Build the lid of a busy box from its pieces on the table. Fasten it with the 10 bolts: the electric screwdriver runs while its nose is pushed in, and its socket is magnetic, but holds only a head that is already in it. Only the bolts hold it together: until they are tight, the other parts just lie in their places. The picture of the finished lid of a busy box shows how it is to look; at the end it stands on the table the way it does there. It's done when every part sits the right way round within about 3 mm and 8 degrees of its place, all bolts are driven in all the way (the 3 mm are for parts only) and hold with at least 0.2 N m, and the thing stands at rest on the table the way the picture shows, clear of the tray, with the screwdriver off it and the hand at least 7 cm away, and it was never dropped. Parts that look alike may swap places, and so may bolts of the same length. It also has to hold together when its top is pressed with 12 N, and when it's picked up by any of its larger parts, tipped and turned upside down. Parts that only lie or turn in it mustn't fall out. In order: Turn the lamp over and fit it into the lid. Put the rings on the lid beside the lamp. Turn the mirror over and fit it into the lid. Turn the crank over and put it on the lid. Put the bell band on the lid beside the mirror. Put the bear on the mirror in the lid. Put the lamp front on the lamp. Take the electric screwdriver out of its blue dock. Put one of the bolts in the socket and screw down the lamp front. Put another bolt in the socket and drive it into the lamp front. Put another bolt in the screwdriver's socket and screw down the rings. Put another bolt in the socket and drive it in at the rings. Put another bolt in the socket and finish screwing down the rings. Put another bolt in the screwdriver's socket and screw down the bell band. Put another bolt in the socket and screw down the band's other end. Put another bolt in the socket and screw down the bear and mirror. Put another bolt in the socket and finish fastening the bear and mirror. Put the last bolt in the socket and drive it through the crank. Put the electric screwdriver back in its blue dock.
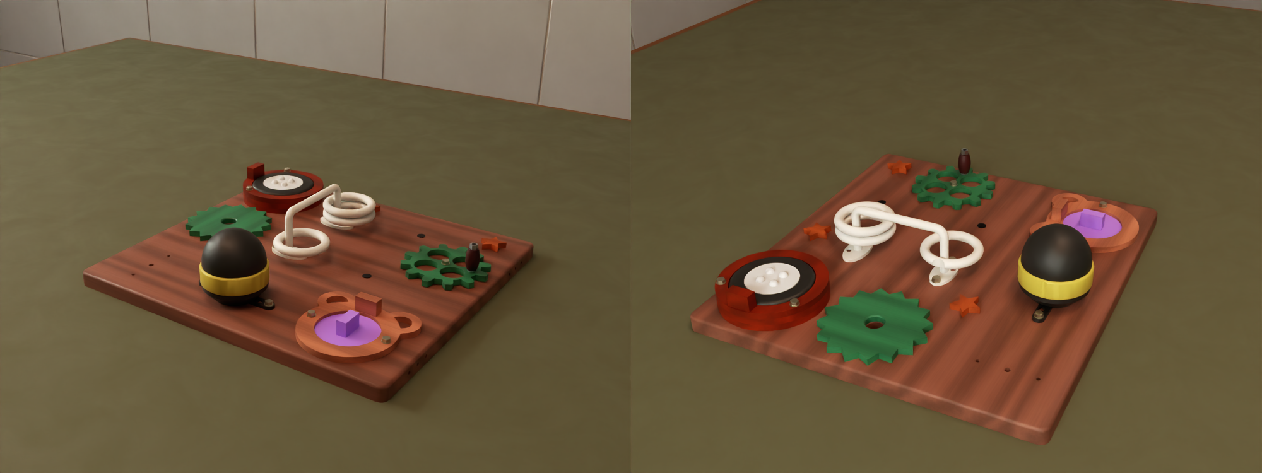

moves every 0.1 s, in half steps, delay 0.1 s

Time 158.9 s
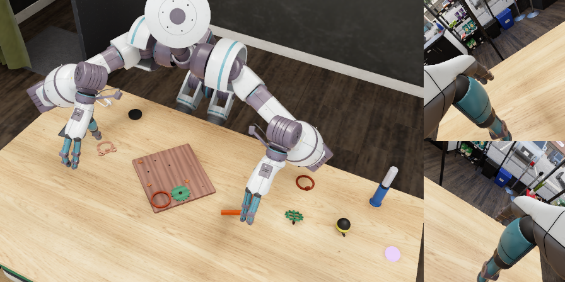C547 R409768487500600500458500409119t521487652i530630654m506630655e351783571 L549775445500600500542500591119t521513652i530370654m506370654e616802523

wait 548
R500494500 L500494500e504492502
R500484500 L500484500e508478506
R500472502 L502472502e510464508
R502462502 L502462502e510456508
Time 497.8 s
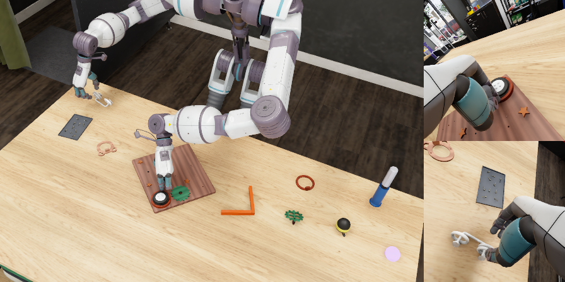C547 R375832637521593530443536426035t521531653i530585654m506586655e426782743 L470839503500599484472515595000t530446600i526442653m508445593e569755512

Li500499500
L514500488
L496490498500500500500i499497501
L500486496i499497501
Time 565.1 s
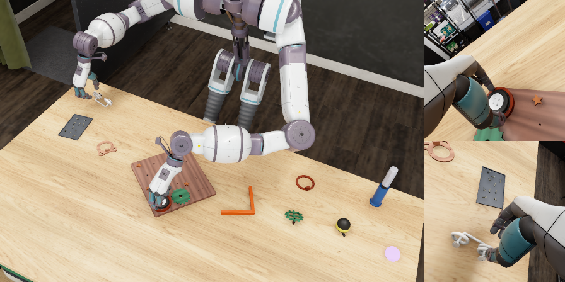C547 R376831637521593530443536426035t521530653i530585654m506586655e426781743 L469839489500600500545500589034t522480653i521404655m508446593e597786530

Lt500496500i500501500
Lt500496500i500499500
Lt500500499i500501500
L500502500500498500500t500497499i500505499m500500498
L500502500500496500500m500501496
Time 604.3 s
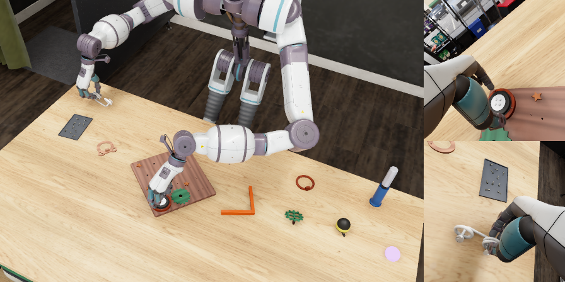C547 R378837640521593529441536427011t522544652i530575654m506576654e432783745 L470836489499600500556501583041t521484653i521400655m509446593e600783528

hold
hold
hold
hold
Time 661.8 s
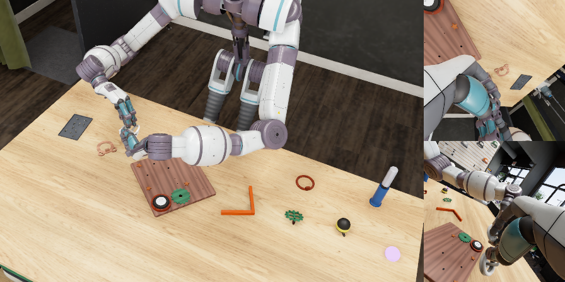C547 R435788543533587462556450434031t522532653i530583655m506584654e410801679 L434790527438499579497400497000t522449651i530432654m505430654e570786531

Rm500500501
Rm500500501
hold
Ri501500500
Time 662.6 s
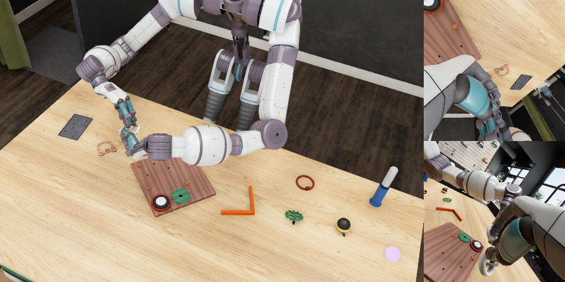C547 R435788543533587462556450434030t522532653i530583655m506583654e410801679 L434790527438499579497400497000t522449651i530432654m505430654e570786531

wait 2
Rm500501501
hold
Ri500500499
Rm500502500
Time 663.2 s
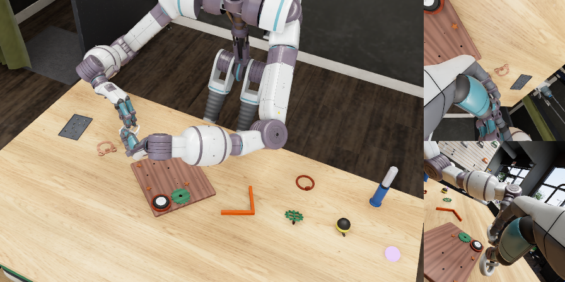C547 R435788543533587462556450434030t522532653i530583655m506583655e410801679 L434790527438499579497400497000t522449651i530432654m505430654e570786531

hold
hold
Ri500500501
hold
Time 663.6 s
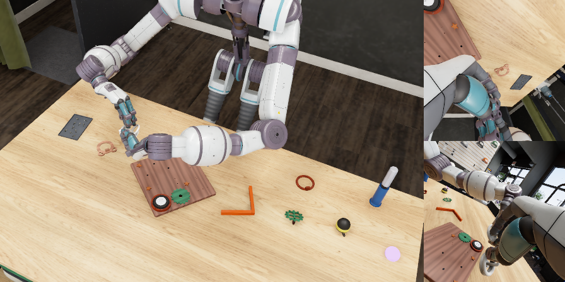C547 R435788543533587462556450434031t522532653i530583654m506583654e410801679 L434790527438499579497400497000t522449651i530432654m505430654e570786531

hold
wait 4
Rm499501501
hold
hold
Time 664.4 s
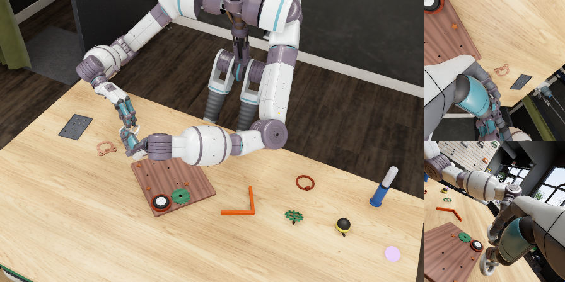C547 R435788543533587462556450434031t522532653i530583655m506584655e410801679 L434790527438499579497400497000t522449651i530432654m505430654e570786531

hold
Rm500500501
Ri500501499
hold
Rm500501500
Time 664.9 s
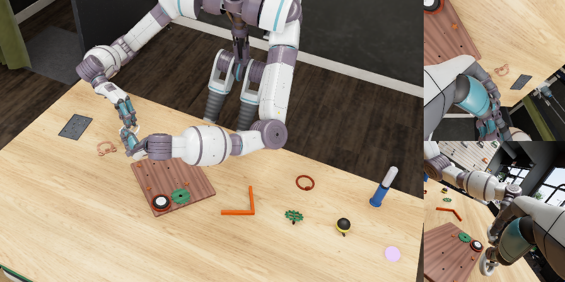C547 R435788543533587462556450434030t522532653i530583654m506583655e410801679 L434790527438499579497400497000t522449651i530432654m505430654e570786531

hold
Ri500500501
Rm500501500
hold
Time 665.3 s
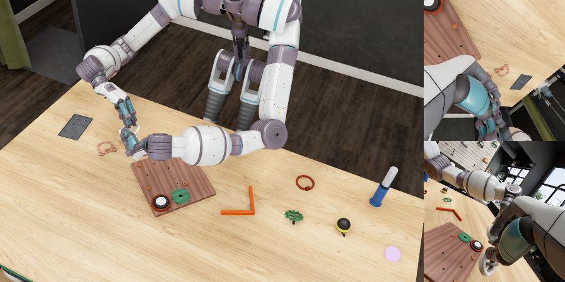C547 R435788543533587462556450434031t522532653i530584655m506583655e410801679 L434790527438499579497400497000t522449651i530432654m505430654e570786531

Ri500499500
Rm500501500
hold
hold
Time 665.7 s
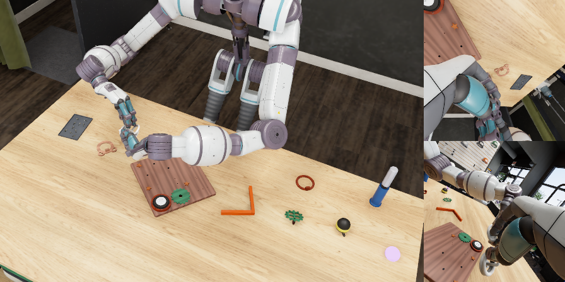C547 R435788543533587462556450434030t522532653i530583655m506583655e410801679 L434790527438499579497400497000t522449651i530432654m505430654e570786531

hold
hold
hold
Rm500502500
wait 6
Rm499501501
hold
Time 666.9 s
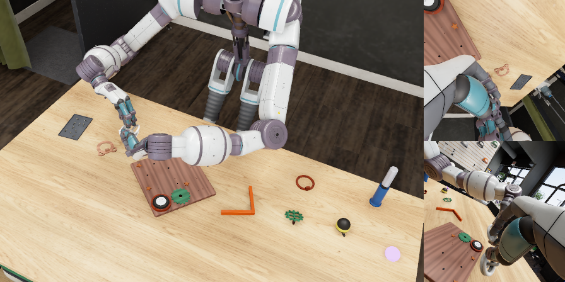C547 R435788543533587462556450434031t522532653i530583655m506584654e410801679 L434790527438499579497400497000t522449651i530432654m505430654e570786531

Rm499500501
hold
hold
hold
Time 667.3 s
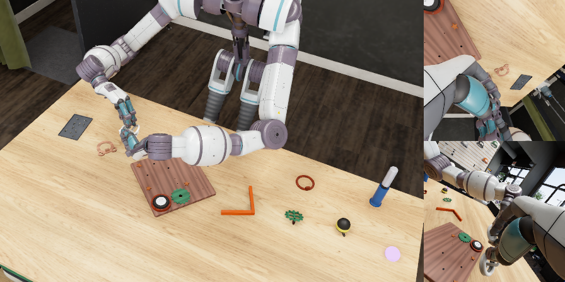C547 R435788543533587462556450434030t522532653i530583655m505583655e410801679 L434790527438499579497400497000t522449651i530432654m505430654e570786531

Rm500501500
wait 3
R500498500i500501500m500501500 L500502500
R498494502 L502506498
R494486506m501500500 L506514496
R490474512 L512522490
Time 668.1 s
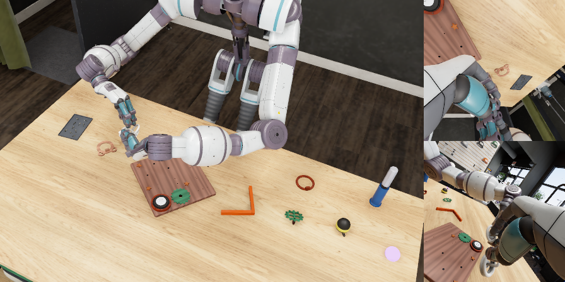C547 R435787543533587462556450434031t522532653i530584655m506584654e409800680 L435791527438499579497400497000t522449651i530432654m505431654e570787531

R485462518i500499500m500499500 L520530487494502496500t500498500i500502500
R481452521 L533532483484504489500t500497500
R475452523502502500500 L545530482476506485500t500496499i500503499m500501500
R467458527506506502500 L553532482471506481500t500495498i500504498m500502499
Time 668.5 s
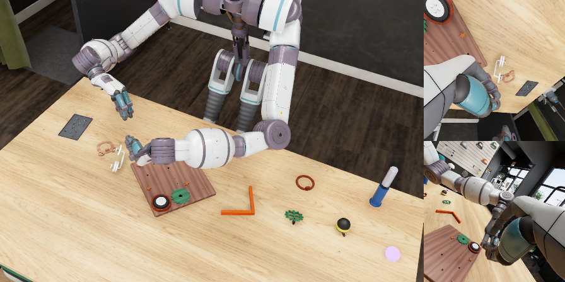C547 R431778547532587462555450433030t522532653i530583655m506583654e405796681 L441797523441510580491401506000t522449652i530433654m505431654e575785529

R455468532512510506500 L555532482467506479500t500494498i500505498m501502499
R435480538520516511500 L555530480465508479500t501494498m501502499
R420490543524522513500 L555530480467508477500t501493498i500505498
R416498549526524513500 L555532480467508477500t501493498i499506498m500501500
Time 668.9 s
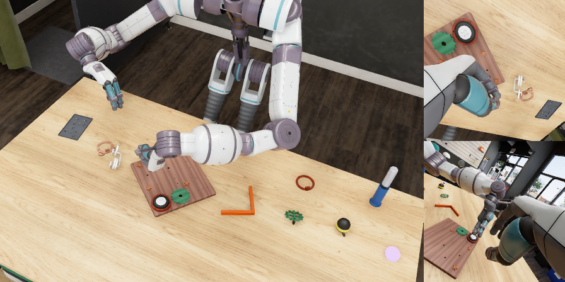C547 R420774554525592469552460424030t522532653i530583655m506583654e399789686 L451804520447534578480406527000t522447651i530433654m506433653e581781526

R420498549526524515500e464438545 L553530484467508479500t501492498i499507498m500501500
R420494549528524515500 L551530486467508479500t501491497m500501500
R422494547528524515500 L549530486467508479500t501490496i500509497m500502499
R426496543526522515500 L545530486465508479500t502489496i500510496m500503499
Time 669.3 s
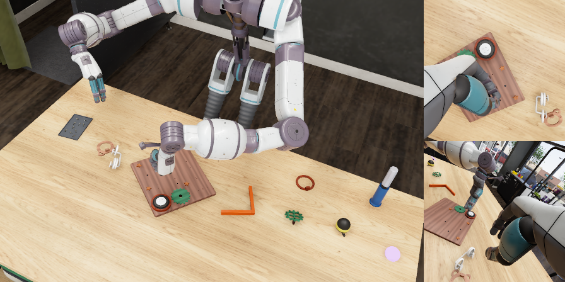C547 R401773566510598485538482409030t522532653i530583655m506583654e390773697 L464812515459561568467421552000t521446651i530433654m506434653e588775521

R437500538522520513500 L540530489465508479500t502488495e515474484
R447500532518516511500 L534528491465508479500t502487495i499510496
R459498525514512508500 L526528495467508481500i499510496
R473500517510508504500 L520530497470508485500m500502499
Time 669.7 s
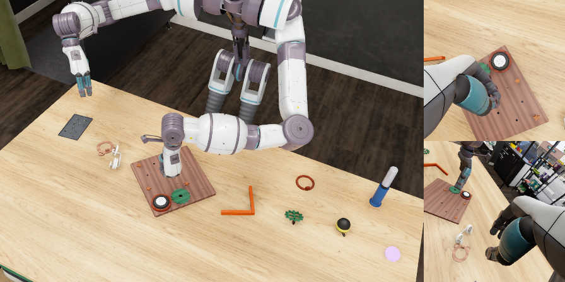C547 R389773574502600497528497404030t522532653i530583655m506583654e386763702 L472819513472581552461441571000t521446651i530433654m506436652e590771519

R486500510506504502500 L514532498476506487500
R494500504 L510538498484504491500
L504540500490502496500
L500538500
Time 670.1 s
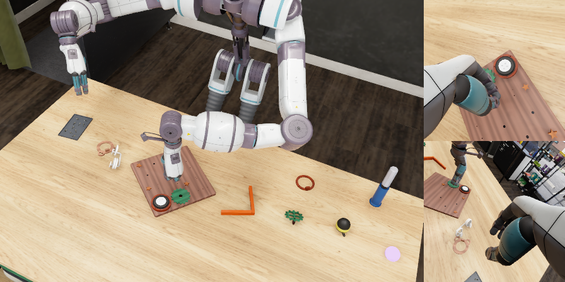C547 R387773575501600500526499404030t522532653i530583655m506583654e386761703 L474826512479588543460452578000t521446651i529433654m506436652e590771519

L498528502
L498518500
L500510500500500500500e500496500
L500506500
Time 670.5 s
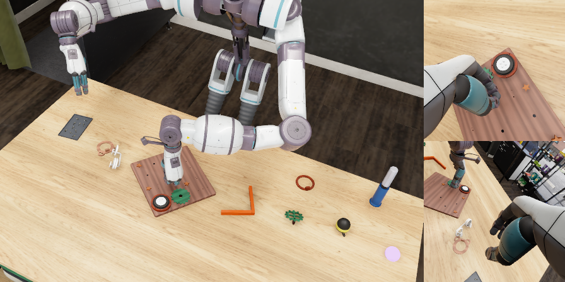C547 R387773575501600500526500404030t522532653i530583655m506583654e386761703 L474832512479588542460453579000t521446651i529433654m506436652e589773520

hold
R500502500
L500498500
hold
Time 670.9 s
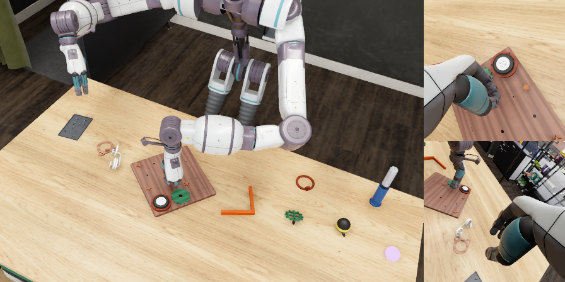C547 R387773575501600500526500404030t522532653i530583655m506583654e386761703 L474832512479589542460453579000t521446651i529433654m506436652e589772520

hold
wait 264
R502504498500498502500
R504508496502496502500e500508492
R508516492502492502500
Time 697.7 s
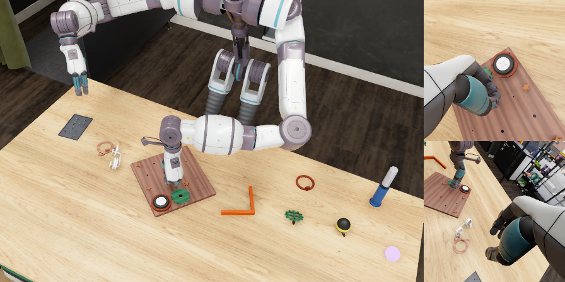C547 R388774575500600500528500404030t522532653i530583655m506583654e386762702 L474832512479589542460453579000t521446651i529433654m506436652e589772520

R514522486502486502500
R519530483504480504500
R525538481504476506500
R529544479506472506500
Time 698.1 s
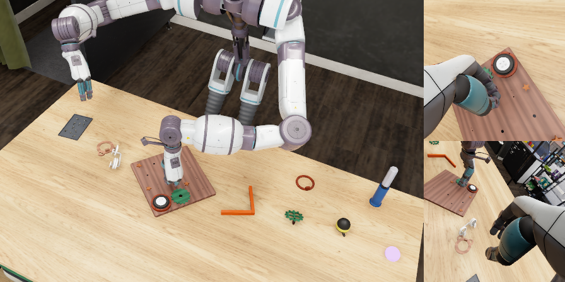C547 R391780571497600502540503408030t522532653i530583655m506583654e385763698 L474832512479589542460454579000t521446651i529433654m506436652e589772520

R533548475506466506500e495510460
R535548473506462506500e494508456
R539552473504460508500e494506456
R541554473504458508500e492506452
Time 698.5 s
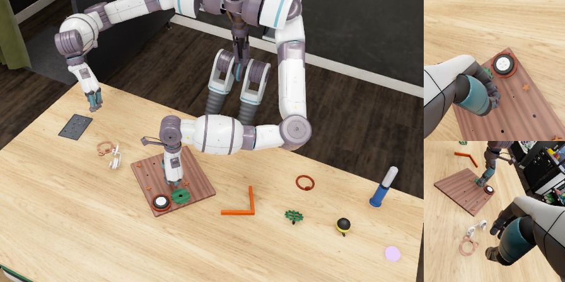C547 R398790566491599505562510422030t522532653i530583655m506583654e384765689 L474832512479589542460453579000t521446651i529433654m506436652e589773520

R543554473506456508500e492502450
R543554473506456508500e492498446
R543552475504454508500e494496448
R541550477504454508500e494494448
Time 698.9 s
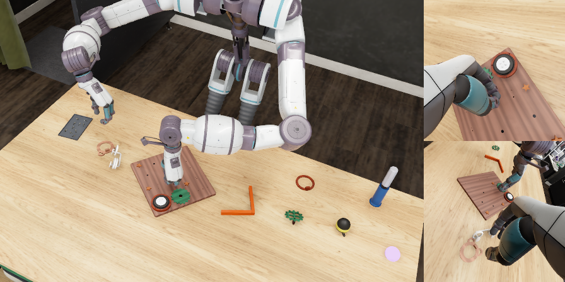C547 R406802561483598504582517446030t522532653i530583655m506583654e382765678 L474832512479589542460453579000t521446651i529433654m506436652e589773520

R537546479504454508500e492492448
R533542483506456508500e492490450
R528542487506460506500e494490454
R524534489504464506500e495486460
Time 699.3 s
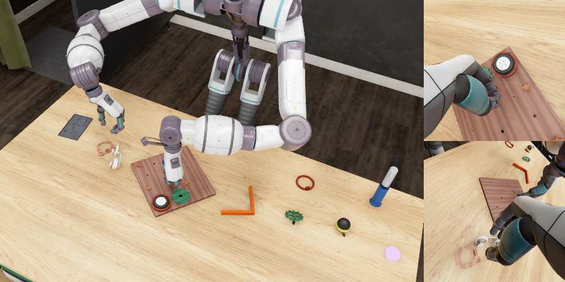C547 R413811557476597501594523474030t522532653i530583655m506583654e381763668 L474832512479589542460453579000t521446651i529433654m506436652e589773520

R520532493504466504500e495486464
R516528495504470504500e495488468
R512522494504474504500e495488472
R510516496502480504500
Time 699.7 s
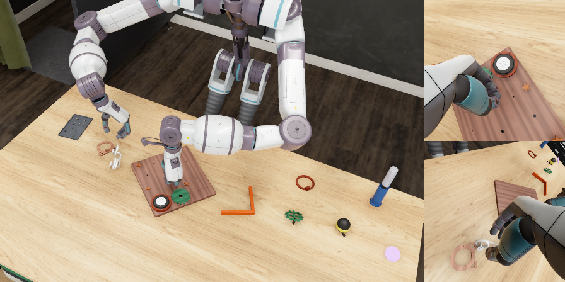C547 R417817556473596498596527496030t522532653i530583655m506583654e380761661 L474832512479589542460453579000t521446651i529433654m506436652e589773520

R506510498502486502500e498492486
R504508500502492500500
hold
hold
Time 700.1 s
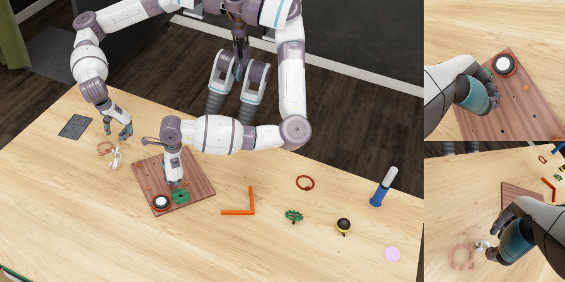C547 R417818555472596497596528503030t522532653i530583655m506583654e380760659 L474832512479589542460453579000t521446651i529433654m506436652e589772520

R500502500500500500500
hold
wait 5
R500504500
R500516500
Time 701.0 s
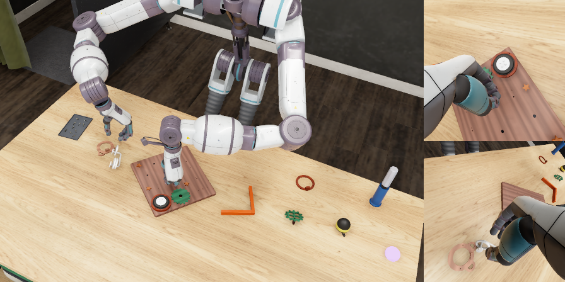C547 R417818555472596497596528503030t522532653i530583655m506583654e380760659 L474832512479589542460453579000t521446651i529433654m506436652e590772520

R500532500
R500550500
R502558500
R502548502
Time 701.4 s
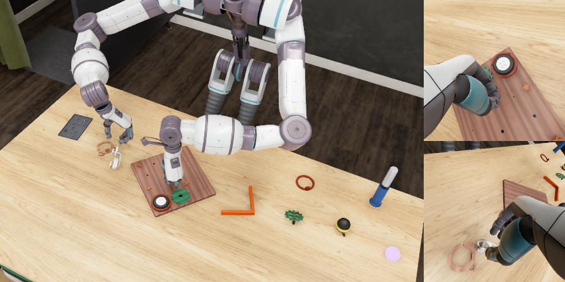C547 R417826555472596497596528503030t522532653i530583655m506583654e382763659 L474832512479589542460453579000t521446651i529433654m506436652e590772520

R500526500
R500510500
hold
hold
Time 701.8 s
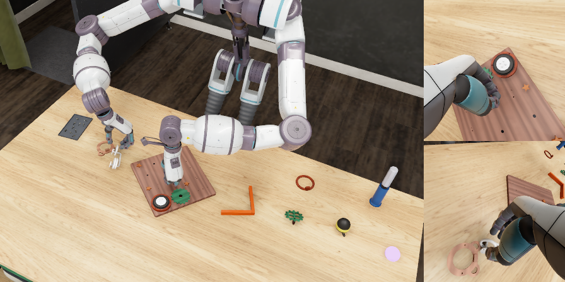C547 R418831555472596497596528503030t522532653i530583655m506583654e382765659 L474832512479589542460453579000t521446651i529433654m506436652e590772520

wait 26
R498504500
R496508500
R494516500500498500500
R492524498
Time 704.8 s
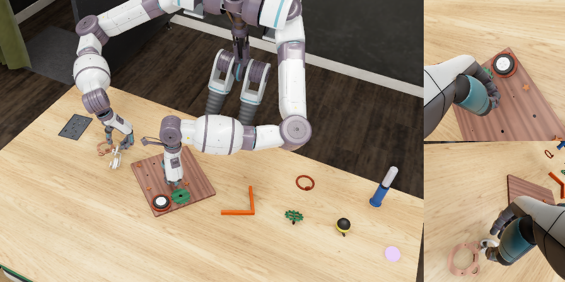C547 R417832555472596497596528503030t522532653i530583655m506583654e382765659 L474832512479589542460453579000t521446651i529433654m506436652e590772520

R492532498
R492534498500500502500
R492528498
R494518498
